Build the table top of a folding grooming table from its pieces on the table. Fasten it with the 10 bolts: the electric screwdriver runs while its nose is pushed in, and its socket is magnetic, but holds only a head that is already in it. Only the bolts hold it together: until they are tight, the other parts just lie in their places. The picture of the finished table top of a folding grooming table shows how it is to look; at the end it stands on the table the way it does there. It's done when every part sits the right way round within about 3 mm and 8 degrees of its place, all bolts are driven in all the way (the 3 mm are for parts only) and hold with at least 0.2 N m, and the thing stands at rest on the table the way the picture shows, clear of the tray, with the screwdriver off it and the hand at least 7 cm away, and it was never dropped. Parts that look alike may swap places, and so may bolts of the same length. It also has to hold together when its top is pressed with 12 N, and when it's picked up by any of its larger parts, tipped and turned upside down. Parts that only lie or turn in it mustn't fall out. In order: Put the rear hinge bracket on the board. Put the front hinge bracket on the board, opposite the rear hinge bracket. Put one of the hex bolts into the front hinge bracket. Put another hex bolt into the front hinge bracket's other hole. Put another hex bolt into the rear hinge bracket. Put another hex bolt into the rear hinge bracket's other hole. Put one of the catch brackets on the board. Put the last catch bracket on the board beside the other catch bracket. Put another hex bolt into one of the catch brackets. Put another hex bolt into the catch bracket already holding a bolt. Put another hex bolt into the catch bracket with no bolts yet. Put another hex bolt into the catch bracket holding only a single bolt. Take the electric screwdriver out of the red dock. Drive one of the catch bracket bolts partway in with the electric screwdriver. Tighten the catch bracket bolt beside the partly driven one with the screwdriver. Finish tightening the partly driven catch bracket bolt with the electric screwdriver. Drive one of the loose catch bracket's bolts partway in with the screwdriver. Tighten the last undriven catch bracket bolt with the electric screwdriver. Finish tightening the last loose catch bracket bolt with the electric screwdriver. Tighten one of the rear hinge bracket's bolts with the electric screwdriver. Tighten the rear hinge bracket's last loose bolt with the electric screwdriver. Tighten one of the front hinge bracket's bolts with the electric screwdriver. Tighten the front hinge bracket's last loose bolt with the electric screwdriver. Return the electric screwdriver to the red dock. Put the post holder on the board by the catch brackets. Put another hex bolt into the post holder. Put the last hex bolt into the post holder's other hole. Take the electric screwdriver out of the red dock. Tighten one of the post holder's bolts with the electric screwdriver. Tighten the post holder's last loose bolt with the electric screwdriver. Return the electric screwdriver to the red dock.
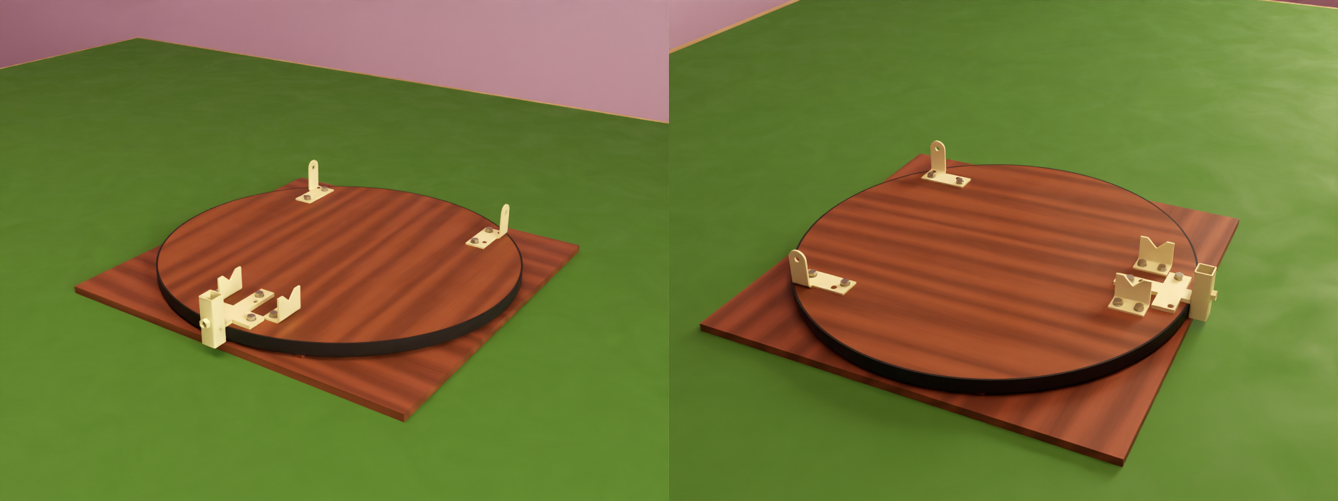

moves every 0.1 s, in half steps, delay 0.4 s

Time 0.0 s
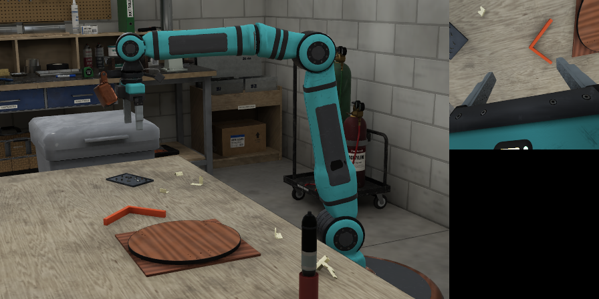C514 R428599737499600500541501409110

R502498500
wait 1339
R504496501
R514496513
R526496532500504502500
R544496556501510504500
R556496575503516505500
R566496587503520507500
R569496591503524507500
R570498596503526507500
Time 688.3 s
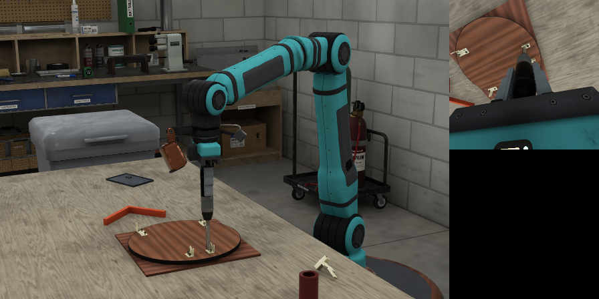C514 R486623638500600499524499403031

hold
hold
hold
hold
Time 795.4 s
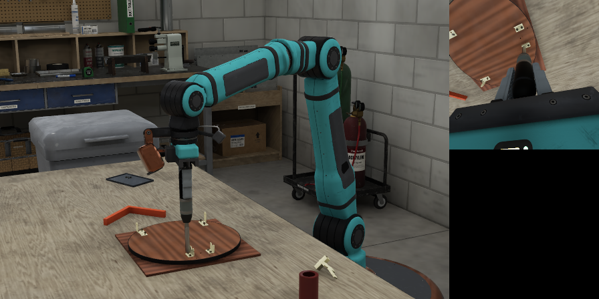C514 R473622633500600499525499403031

R502506502
R502506502
R502506502
hold
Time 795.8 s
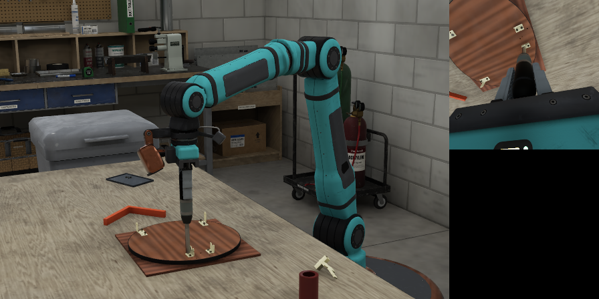C514 R473623632500600499525499403031

R500506502
hold
hold
hold
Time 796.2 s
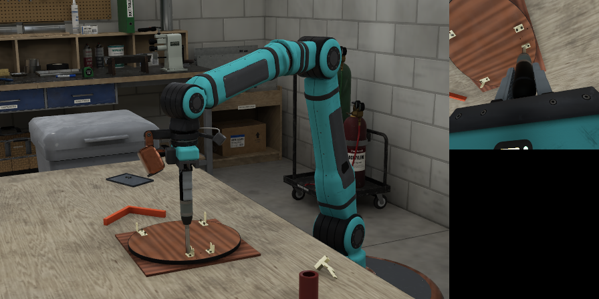C514 R473623632500600499525499403031

hold
R500506502
hold
R502506502
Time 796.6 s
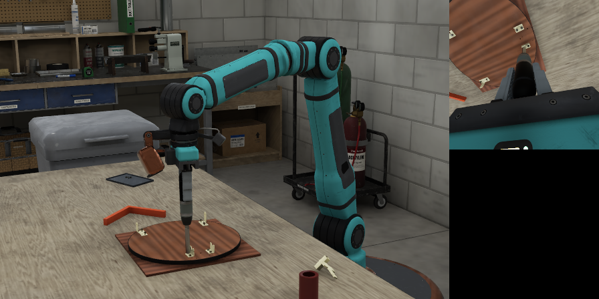C514 R473624632500600499525499403031

hold
hold
hold
hold
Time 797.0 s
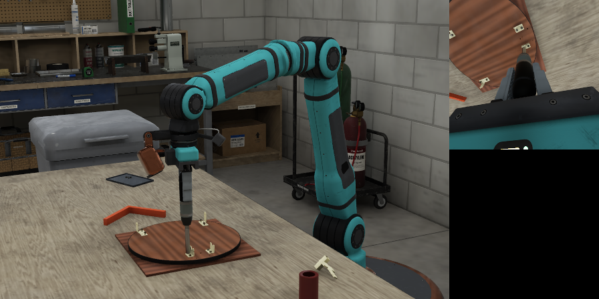C514 R473624632500600499525499403031

hold
hold
hold
hold
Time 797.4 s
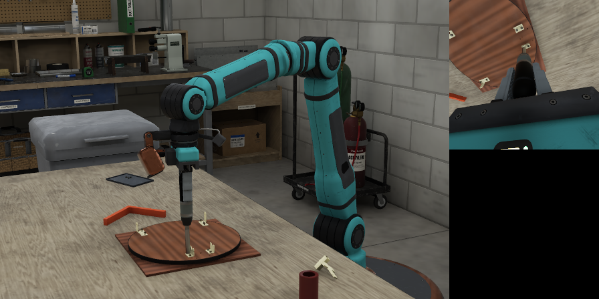C514 R473624632500600499525499403031

hold
hold
R500504502500502500500
hold
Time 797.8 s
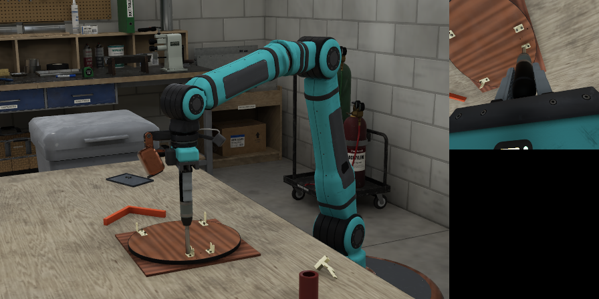C514 R473624632500600499525499403031

hold
hold
hold
hold
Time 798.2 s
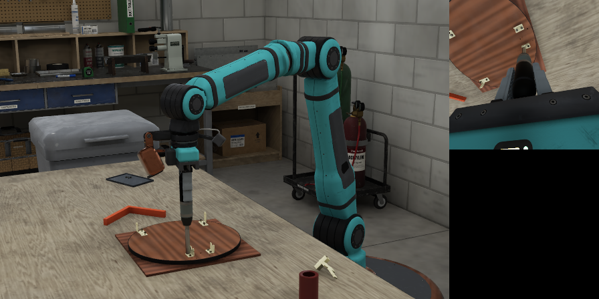C514 R473624632500600499525500403031

hold
hold
hold
hold
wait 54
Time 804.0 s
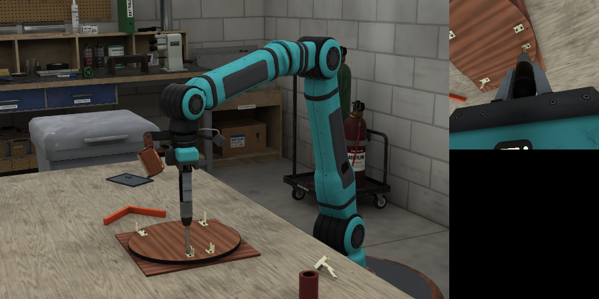C514 R473624632500600500524500403031

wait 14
R502500502
R502482502
R501464504
R499452506
R495448513498500502500
R483462533495500503500
R468476559493500505500
R457488581490500508500
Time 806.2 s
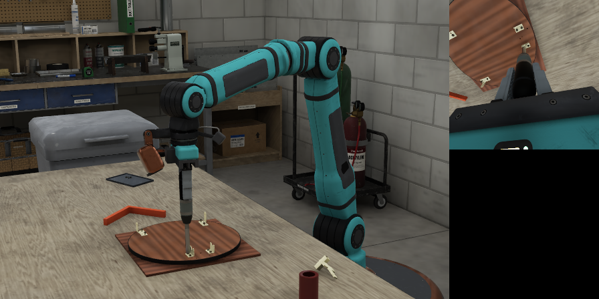C514 R473623632500600500524500403031

R451494592490500510500
R447496600487500512500
R445496601487500512500
R445496601487500512500
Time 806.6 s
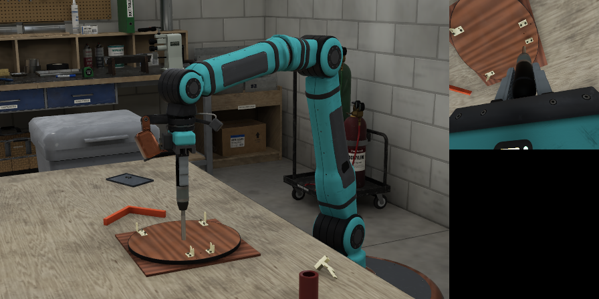C514 R470615637498600497524498403031

R449498594490500510500
R455504583492500509500
R462508566493500507500
R472514547
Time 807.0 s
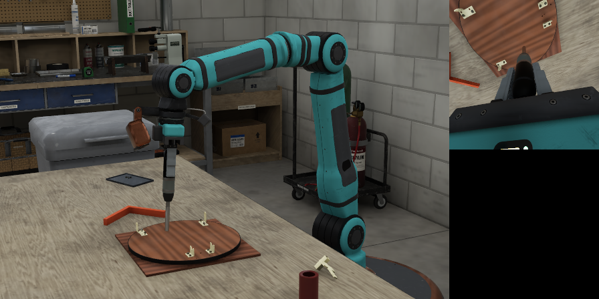C514 R460615655492599489525492403031

R480514531
R491508516
hold
R502496502500500502500
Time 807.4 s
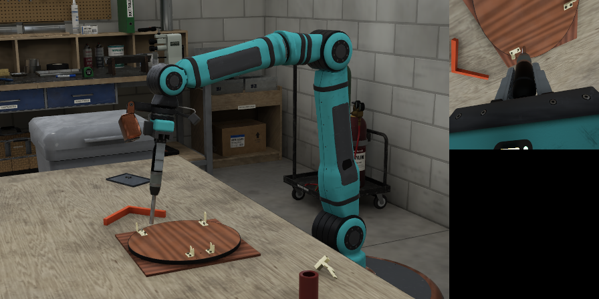C514 R451616671487598483525487404031

hold
hold
hold
hold
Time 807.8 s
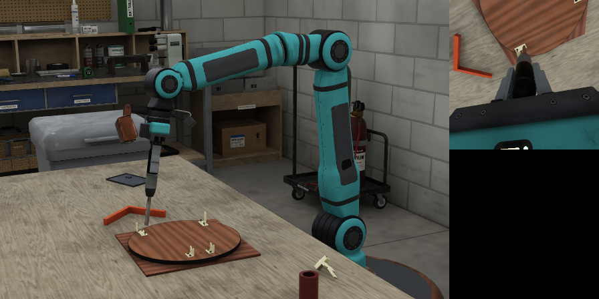C514 R449618675486597483525487404031

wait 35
R498492498502500498500
R492484488507500493500
R482482478515500489500
R475484471522500484500
R476494469522500482500
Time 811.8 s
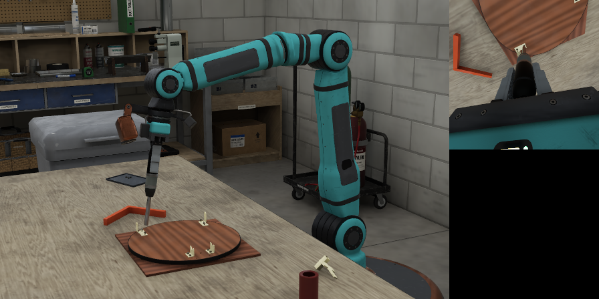C514 R449618675485597483525487404031

R480502476517500485500
R489506485510500490500
R497502495
hold
